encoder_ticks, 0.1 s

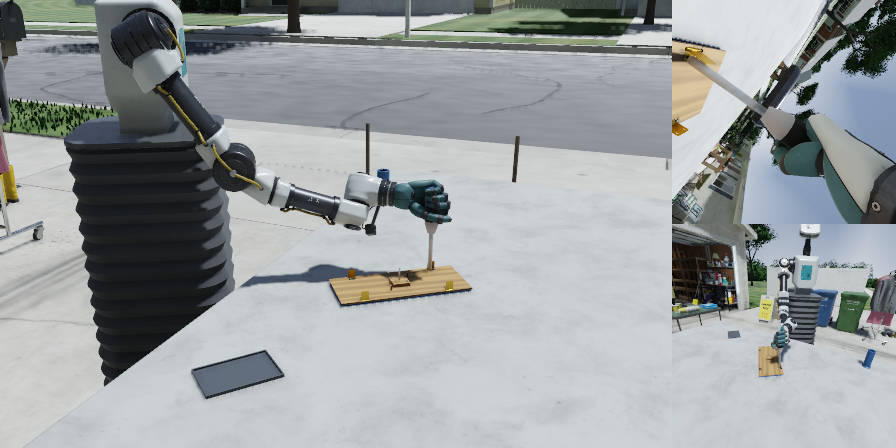R joints 27 0 44 -120 -27 35, 669 -268 172, 50 -86 -7, 86 50 -4, 0, tips 35 64 102, 20 38 67, 5 36 68, -9 33 62, -23 34 56. Torso joints 430. Base. Camera 290 -1665 692, 8 93 -35, 100 -9 -1
2356,2048,2551,679,1742,2450,0,35,64,102,20,38,67,5,36,68,-9,33,62,-23,34,56,430,0,0,2048

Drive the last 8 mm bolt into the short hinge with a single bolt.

2358,2050,2542,666,1739,2463,0,35,65,102,21,47,59,5,45,61,-10,42,49,-22,43,52,430,0,0,2048
